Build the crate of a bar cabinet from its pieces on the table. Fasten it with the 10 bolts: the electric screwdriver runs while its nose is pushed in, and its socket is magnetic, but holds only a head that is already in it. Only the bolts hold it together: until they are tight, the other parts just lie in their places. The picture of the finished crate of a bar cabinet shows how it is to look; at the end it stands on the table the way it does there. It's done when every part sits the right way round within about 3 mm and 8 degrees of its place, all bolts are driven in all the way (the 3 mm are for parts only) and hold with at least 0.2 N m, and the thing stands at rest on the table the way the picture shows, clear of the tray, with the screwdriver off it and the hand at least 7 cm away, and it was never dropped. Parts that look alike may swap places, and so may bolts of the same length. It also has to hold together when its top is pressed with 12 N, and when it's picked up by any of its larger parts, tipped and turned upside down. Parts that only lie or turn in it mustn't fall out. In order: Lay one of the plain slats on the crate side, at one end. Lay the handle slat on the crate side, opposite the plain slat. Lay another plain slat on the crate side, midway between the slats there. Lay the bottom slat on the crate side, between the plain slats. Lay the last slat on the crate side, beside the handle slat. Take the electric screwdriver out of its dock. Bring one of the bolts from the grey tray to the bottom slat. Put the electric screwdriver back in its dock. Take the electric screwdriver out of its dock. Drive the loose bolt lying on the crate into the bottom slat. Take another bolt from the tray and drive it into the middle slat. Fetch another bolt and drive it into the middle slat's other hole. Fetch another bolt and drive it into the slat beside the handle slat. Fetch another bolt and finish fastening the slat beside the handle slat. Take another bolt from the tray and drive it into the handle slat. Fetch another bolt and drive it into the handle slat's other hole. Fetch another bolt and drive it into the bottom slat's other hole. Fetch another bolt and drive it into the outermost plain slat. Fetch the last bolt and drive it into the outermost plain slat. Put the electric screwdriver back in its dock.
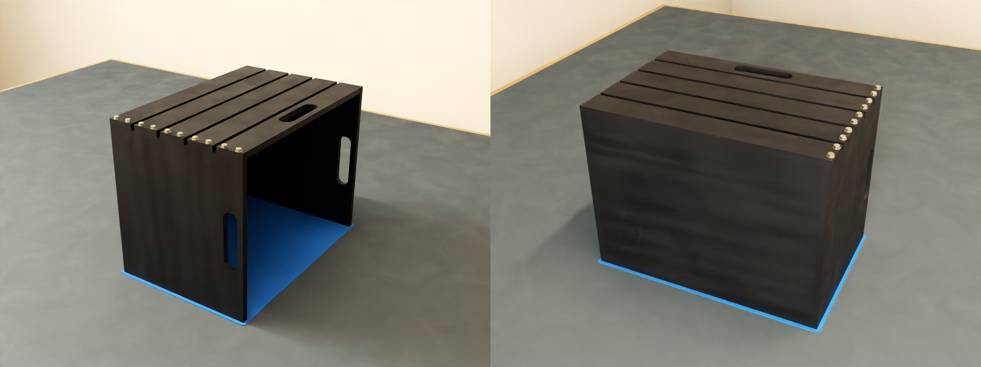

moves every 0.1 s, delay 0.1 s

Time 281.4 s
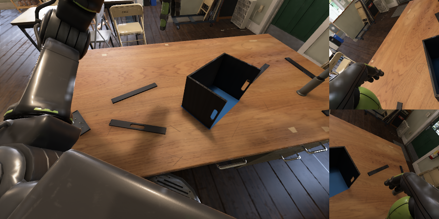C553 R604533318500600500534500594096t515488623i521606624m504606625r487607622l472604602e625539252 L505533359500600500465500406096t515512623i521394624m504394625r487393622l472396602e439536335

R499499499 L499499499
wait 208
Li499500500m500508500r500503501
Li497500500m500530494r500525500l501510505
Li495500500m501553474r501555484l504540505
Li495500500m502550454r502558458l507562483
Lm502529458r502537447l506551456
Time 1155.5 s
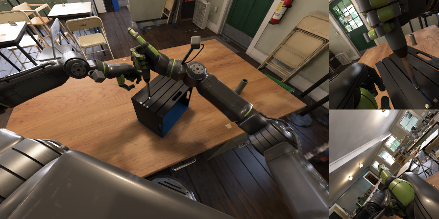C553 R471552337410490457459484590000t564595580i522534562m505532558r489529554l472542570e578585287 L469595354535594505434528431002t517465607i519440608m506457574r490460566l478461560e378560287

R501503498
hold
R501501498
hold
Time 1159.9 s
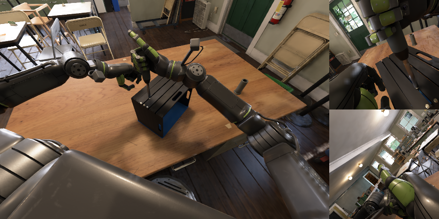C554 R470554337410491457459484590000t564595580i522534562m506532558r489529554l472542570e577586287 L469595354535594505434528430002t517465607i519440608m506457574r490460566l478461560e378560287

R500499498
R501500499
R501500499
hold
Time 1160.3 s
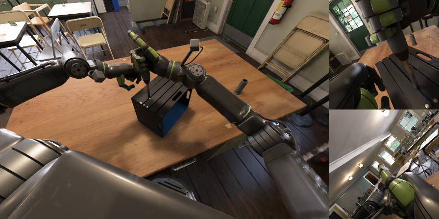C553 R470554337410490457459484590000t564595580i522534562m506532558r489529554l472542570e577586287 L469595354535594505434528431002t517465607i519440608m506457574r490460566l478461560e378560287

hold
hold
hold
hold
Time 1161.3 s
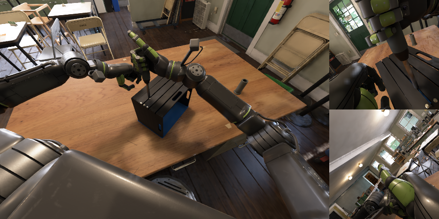C553 R470554337410491457459484590000t564595580i522534562m506532558r489529554l472542570e577586287 L469595354535594505434528431002t517465607i519440608m506457574r490460566l478461560e378560287

hold
hold
hold
hold
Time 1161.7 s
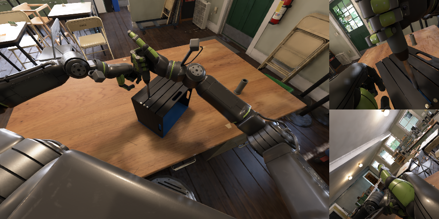C553 R470554337410491457459484590000t564595580i522534562m506532558r489529554l472542570e577586287 L469595354535594505434528431002t517465607i519440608m506457574r490460566l478461560e378560287

hold
hold
hold
hold
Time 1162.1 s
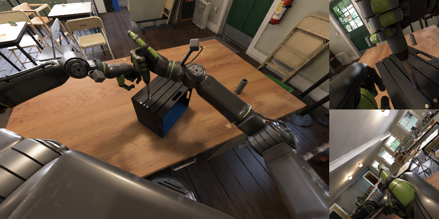C553 R470554337410491457459484590000t564595580i522534562m506532558r489529554l472542570e577586287 L469595354535594505434528431002t517465607i519440608m506457574r490460566l478461560e378560287

hold
hold
hold
hold
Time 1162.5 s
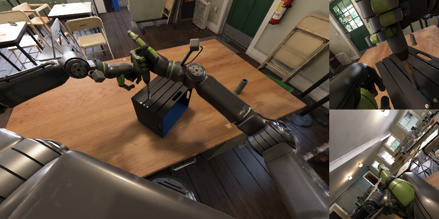C553 R470554337410491457459484590000t564595580i522534562m506532558r489529554l472542570e577586287 L469595354535594505434528431002t517465607i519440608m506457574r490460566l478461560e378560287

hold
hold
hold
hold
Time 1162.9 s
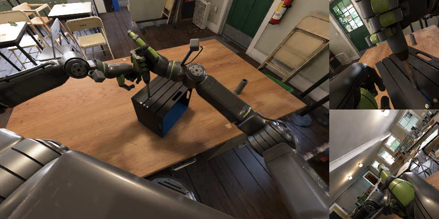C553 R470554337410491457459484590000t564595580i522534562m506532558r489529554l472542570e577586287 L469595354535594505434528431002t517465607i519440608m506457574r490460566l478461560e378560287

hold
hold
hold
hold
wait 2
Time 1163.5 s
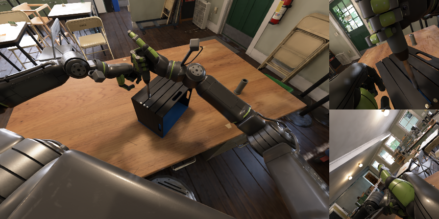C553 R470554337410491457459484590000t564595580i522534562m506532558r489529554l472542570e577586287 L469595354535594505434528431002t517465607i519440608m506457574r490460566l478461560e378560287

hold
R502501498
R502502498500500501500
R502503498499500501500
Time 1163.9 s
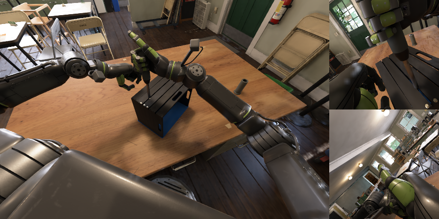C553 R470554337410491457459483590000t564595580i522534562m506532558r489529554l472542570e577586287 L469595354535594505434528431002t517465607i519440608m506457574r490460566l478461560e378560287

R501503498
R501503499
R501502499
hold
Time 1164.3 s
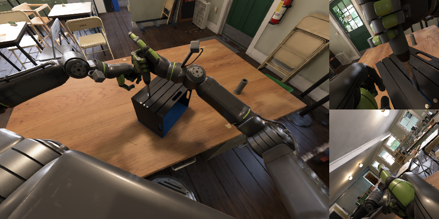C553 R471555337410490457459483590000t564595580i522534562m506532558r489529554l472542570e577587287 L469595354535594505434528431002t517465607i519440608m506457574r490460566l478461560e378560287

hold
hold
hold
hold
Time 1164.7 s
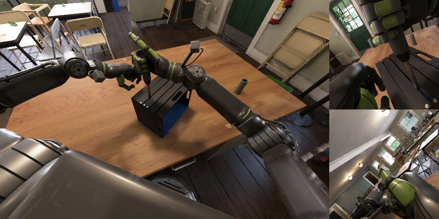C553 R471555337410491457459483590000t564595580i522534562m506532558r489529554l472542570e577587287 L469595354535594505434528431002t517465607i519440608m506457574r490460566l478461560e378560287

R500500498
R500499498
R500498498
R500498499
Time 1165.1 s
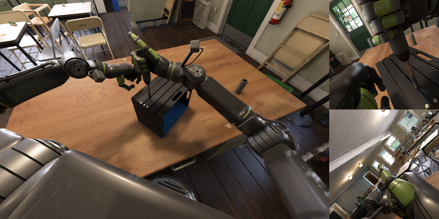C553 R471555337410491457459483590000t564595580i522534562m506532558r489529554l472542570e577587287 L469595354535594505434528431002t517465607i519440608m506457574r490460566l478461560e378560287

hold
R500499498
hold
R500499498500500500500
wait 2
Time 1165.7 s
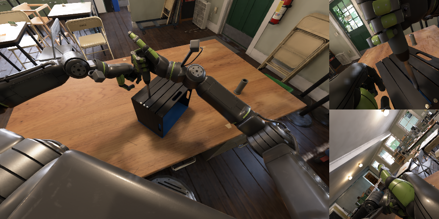C553 R470554336410491457459484590000t564595580i522534562m506532558r489529554l472542570e577587287 L469595354535594505434528431002t517465607i519440608m506457574r490460566l478461560e378560287

R501499498
hold
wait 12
R501498499 L501499498500501500500
R501495499 L503499493500503500500
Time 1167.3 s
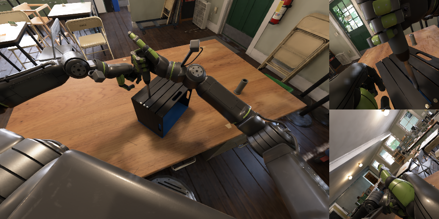C553 R470554336410491457459484590000t564595580i522534562m506532558r489529554l472542570e577587287 L469595354535594505434528431002t517465607i519440608m506457574r490460566l478461560e378560287

R501490497 L506499486499506500500
R502484493500499501500e505490504 L508500476498510499500
R503482487500497500500 L509500471498512498500
R506485477500493499500 L508500475498510498500
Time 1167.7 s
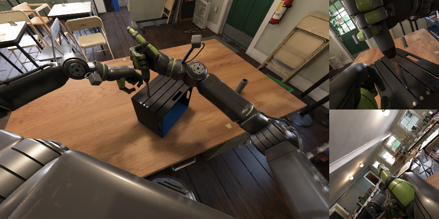C554 R471550335411490456458484589000t564595580i522534562m505532558r489529554l472542570e578584287 L472595347536593499427528438002t517465607i519440608m506457574r490460566l478461560e378563286

R509489468501491499500 L506499482499507499500
R508496466501490499500 L504499490
R506501471501491499500
R504504481500494500500 L500499499500501500500
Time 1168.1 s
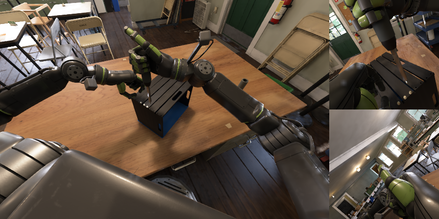C553 R474547322417491445447484583000t564595580i522534562m506532558r489529554l472542570e583583286 L474595341537593495422528444002t517465607i519440608m506457574r490460566l478461560e378568285

R502504490500497500500
R501502495
L501499499
hold
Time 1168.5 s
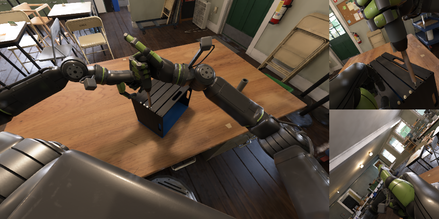C553 R474549319419490442444484581000t564595580i522534562m505532558r489529554l472542570e584585285 L474595341537593494422528444002t517465607i519440608m506457574r490460566l478461560e378568285

hold
hold
hold
hold
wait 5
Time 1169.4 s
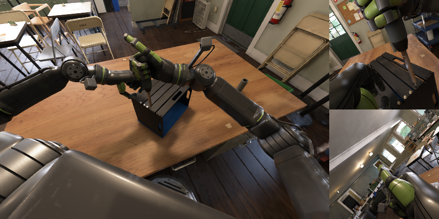C553 R474549319419490442443484581000t564595580i522534562m506532558r489529554l472542570e584585285 L474595341537593494422528444002t517465607i519440608m506457574r490460566l478461560e378568285

hold
hold
hold
hold
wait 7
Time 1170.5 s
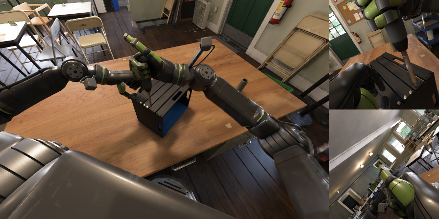C553 R474549319419490442443484581000t564595580i522534562m505532558r489529554l472542570e584585285 L474595341537593494422528444002t517465607i519440608m506457574r490460566l478461560e378568285

hold
hold
hold
hold
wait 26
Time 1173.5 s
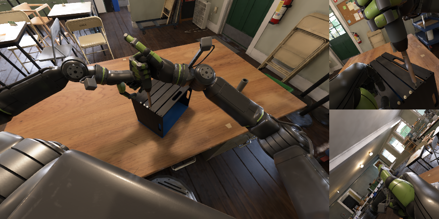C553 R474549319419490442443484581000t564595580i522534562m505532558r489529554l472542570e584585285 L474595341537593494422528444002t517465607i519440608m506457574r490460566l478461560e378568285

hold
hold
hold
hold
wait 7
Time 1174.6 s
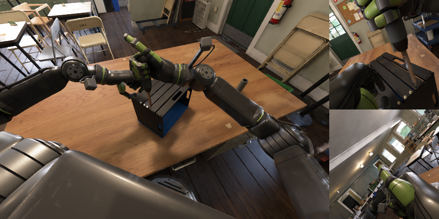C553 R474549319419490442443484581000t564595580i522534562m506532558r489529554l472542570e584585285 L474595341537593494422528444002t517465607i519440608m506457574r490460566l478461560e378568285

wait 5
R500499499
R499500499
R499501499
R499502499
hold
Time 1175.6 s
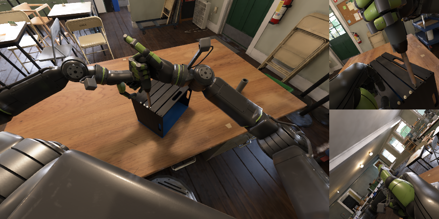C553 R474550319419490442443484581000t564595580i522534562m505532558r489529554l472542570e584586285 L474595341537593494422528444002t517465607i519440608m506457574r490460566l478461560e378568285

R500501498
R500501498
hold
R501501499
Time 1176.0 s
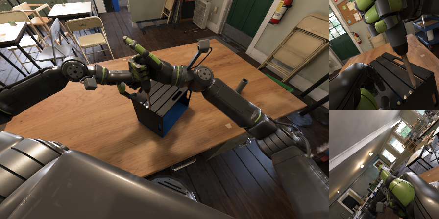C553 R474550319419491442443484581000t564595580i522534562m506532558r489529554l472542570e583586285 L474595341537593494422528444002t517465607i519440608m506457574r490460566l478461560e378568285

hold
hold
R501500499500500500500
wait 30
R501499500
R501498500
R502498499e501498501
